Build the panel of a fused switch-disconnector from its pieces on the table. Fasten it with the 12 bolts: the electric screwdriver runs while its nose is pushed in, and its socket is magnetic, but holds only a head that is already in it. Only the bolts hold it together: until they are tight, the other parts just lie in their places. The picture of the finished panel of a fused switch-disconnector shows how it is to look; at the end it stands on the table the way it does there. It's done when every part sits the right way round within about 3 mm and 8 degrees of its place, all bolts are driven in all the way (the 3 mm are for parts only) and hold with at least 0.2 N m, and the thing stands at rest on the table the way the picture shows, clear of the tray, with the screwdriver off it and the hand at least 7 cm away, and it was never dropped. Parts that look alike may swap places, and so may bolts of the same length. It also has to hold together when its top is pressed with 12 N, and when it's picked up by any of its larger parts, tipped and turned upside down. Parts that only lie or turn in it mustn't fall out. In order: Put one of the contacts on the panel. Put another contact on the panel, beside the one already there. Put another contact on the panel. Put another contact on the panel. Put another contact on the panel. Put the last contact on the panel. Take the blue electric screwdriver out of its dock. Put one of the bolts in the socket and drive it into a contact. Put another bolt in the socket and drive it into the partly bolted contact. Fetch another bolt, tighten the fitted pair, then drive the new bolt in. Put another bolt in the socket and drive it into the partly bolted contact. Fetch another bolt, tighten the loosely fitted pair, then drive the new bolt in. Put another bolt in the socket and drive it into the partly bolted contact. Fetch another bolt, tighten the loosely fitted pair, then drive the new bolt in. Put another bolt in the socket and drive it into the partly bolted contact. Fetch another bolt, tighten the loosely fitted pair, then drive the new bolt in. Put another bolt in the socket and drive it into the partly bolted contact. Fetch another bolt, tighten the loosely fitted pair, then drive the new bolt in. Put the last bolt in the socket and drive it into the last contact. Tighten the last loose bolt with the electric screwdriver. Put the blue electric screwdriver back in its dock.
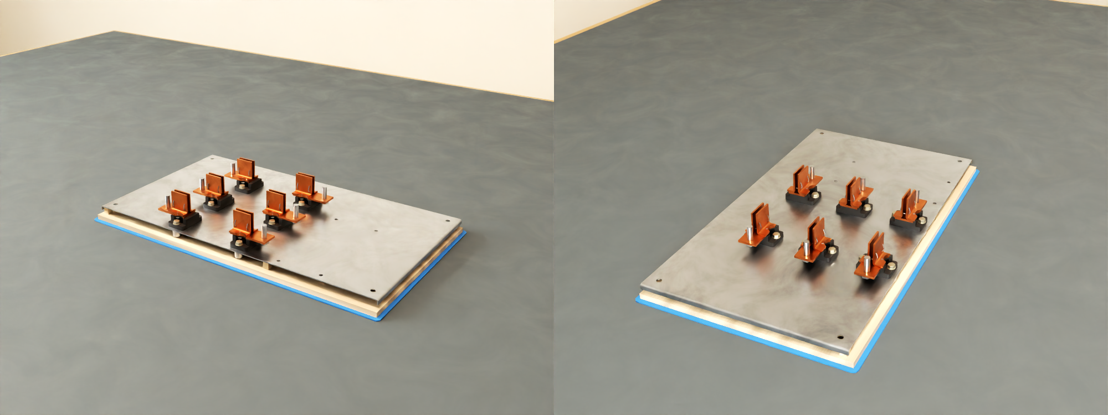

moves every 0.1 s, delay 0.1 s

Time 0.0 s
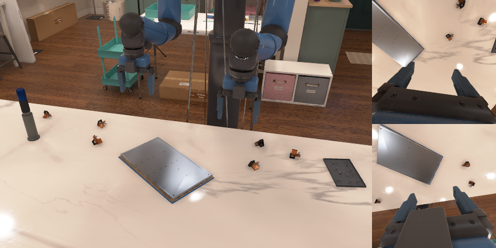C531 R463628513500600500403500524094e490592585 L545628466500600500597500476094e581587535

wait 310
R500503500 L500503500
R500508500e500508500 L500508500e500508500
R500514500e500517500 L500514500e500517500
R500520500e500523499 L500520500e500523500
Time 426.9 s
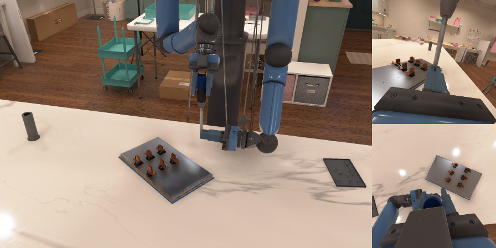C531 R518624498490587451403502524036e488607589 L519664502403499523523499597003e589604539

hold
hold
hold
hold
hold
hold
L500500500
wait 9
L500500500500500500514
L500500500500500500511
hold
hold
hold
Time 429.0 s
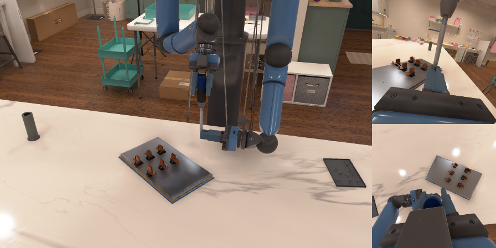C531 R518624498490586451403502524036e488607589 L519664501403499523523499597003e589604538

hold
L500500500
hold
hold
hold
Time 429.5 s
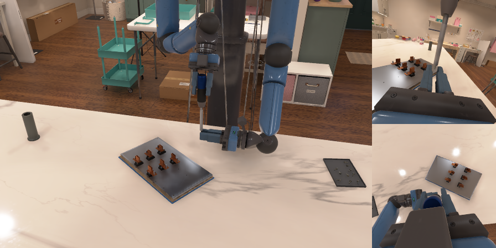C531 R518623498490587451403502524036e488607589 L519664501403499523523499597014e589604538

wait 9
R500498501
R500492501
R498486501
R488490500
R474500499 L501500500
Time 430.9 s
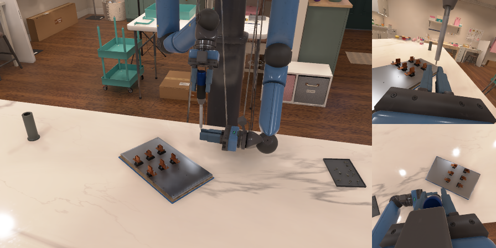C531 R517620498490587451403502524036e489607588 L519664501403499523523499597014e589604538

R462508498 L508500499
R455512497 L516500497500499499497
R453513497 L527501493503496495509
R455513497 L537502490508492491500
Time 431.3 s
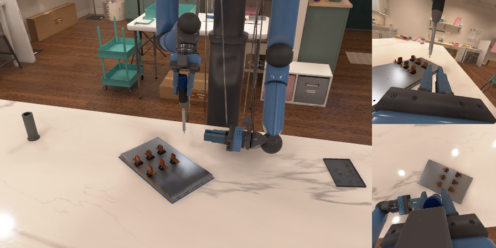C531 R500624496490587451403502523036e487607594 L524665500402501522522498598014e590604539

R460512498 L544504487512488487500
R466511499 L548506485515485483497
R475511499 L549506485516483480500
R484511499 L549506486517483480497
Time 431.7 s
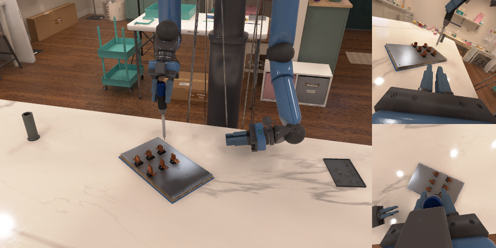C531 R484630495490587451403502524036e490606599 L544667494402520505500477597013e595607553

R491512499 L550507486517483480500
R495512500 L551508486516483480500
R498512500 L553507486516482480500
R500511500 L553507488517482480500
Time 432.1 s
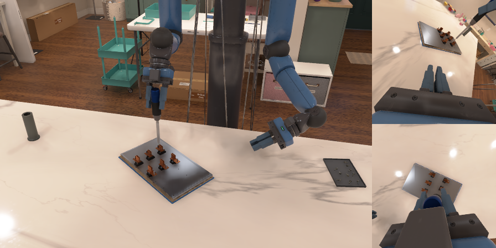C531 R480635495490587451403502524036e491606601 L564669489411545490470461587009e594607562

R500507501 L553506488517483480500
L554506488517483480500
L555506488517483480500
L556506489517483479500
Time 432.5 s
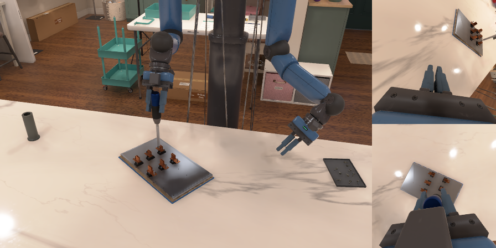C531 R480638495490587451403502524036e491606602 L590672483435575485434455560009e594607562

R501499500 L556506489517483479500
L555506489517483479500
L556505489517483479500
L556504489517483480500
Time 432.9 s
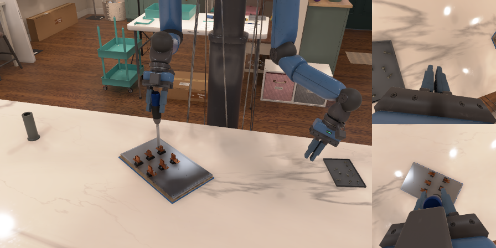C531 R480638495490587451403502524036e491606602 L611675479461591492412465534009e598607554

L555503491516483480500
L553502493516484480500
L543505495513487483500
L530508496510491488500
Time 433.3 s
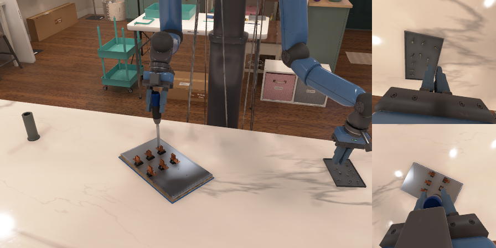C531 R480638495490587451403502524036e491606602 L638677475491599511400491501009e605604540

L517511498506495493500
L507511499502498496500
L502507500
hold
